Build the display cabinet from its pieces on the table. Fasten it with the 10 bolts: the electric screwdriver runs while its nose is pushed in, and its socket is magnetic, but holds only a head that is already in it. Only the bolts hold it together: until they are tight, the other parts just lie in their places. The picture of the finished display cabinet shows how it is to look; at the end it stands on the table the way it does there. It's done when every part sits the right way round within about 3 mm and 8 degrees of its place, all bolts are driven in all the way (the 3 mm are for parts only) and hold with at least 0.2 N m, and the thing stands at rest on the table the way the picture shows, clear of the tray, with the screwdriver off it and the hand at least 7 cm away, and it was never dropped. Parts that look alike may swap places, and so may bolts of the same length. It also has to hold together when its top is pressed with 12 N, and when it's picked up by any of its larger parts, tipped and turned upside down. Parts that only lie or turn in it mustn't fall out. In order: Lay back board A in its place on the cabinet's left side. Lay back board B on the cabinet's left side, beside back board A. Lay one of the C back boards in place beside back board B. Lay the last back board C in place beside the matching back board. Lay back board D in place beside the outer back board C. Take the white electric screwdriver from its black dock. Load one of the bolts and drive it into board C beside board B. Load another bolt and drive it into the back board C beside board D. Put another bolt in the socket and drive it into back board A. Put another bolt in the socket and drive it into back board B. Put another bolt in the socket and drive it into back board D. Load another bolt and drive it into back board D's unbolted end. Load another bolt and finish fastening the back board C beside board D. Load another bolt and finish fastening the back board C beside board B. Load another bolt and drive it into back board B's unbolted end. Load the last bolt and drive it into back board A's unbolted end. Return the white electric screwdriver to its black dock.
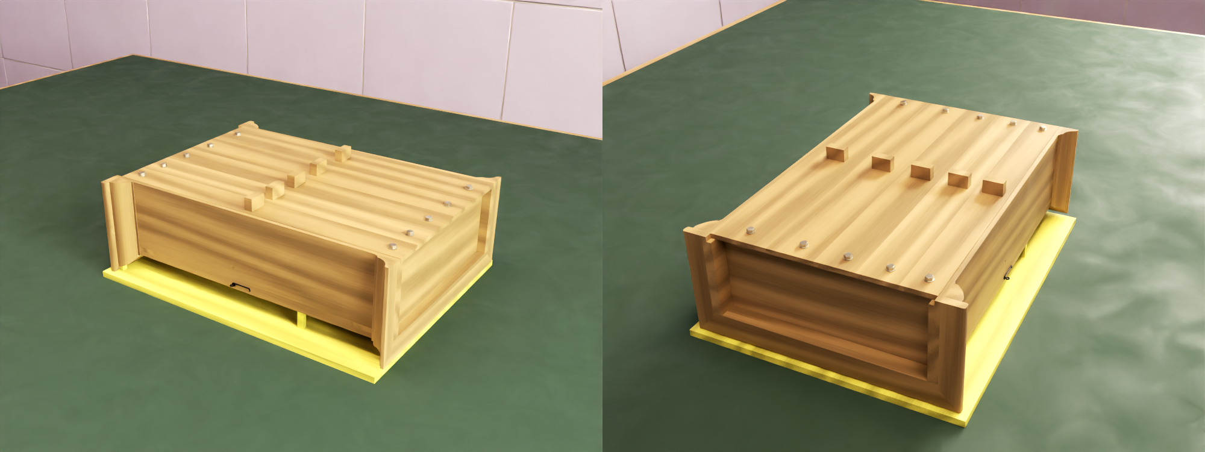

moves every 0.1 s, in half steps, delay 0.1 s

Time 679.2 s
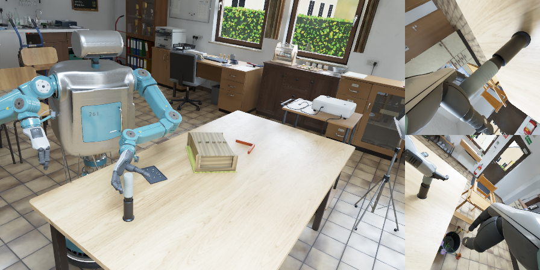C524 R369649490502600499562499421010t515529624i515564626m506544574e287629517 L451666493572523434570477568096t516512623i521394624m504394625e471643601

L504564493
L505564491
L506558489
L511536485e487504494
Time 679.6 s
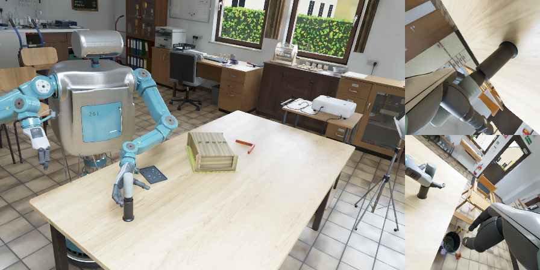C524 R369649490502600499562499421010t515529624i515564626m506544574e287629517 L452680491572523434570477568096t516512623i521394624m504394625e466649602

L514516483
L509504490
hold
hold
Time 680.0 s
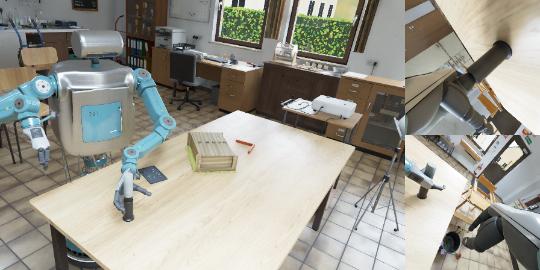C524 R369649490502600499562498421010t515529624i515564626m506544574e287629517 L454682489572523434570477568096t516512623i521394624m504394625e465648600

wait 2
Li500501500
Lt502492502i500517504m500506501
Lt509474504i500550494m500535495
Lt514443494i499565466m501562468
Lt515438482i500543440m501555446
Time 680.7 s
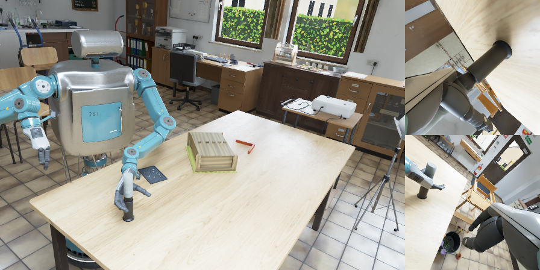C524 R369649490502600499562499421010t515529624i515564626m506544574e287629517 L454682489572523434570477568056t521496626i521431624m504418623e465648601

Lt508451477i499514450m501527448
Lt505478486i500496474m500506474
Lt503488489i500495485m500501490
Lt502490491i501494486m500500489
